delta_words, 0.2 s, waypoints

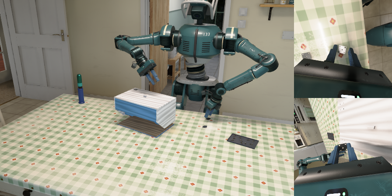R 49 478 1501, 54 72 -44, -69 68 26, 26. L 395 724 1559, -21 94 28, 70 -5 72, 36. Base. Camera 757, 0 36 93, 100 0 0

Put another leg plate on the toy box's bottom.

R left 52 down 8 near 1 tipaway 8 cw 2 tipleft 8 close 1 L down 7 tipaway 0 B500500500
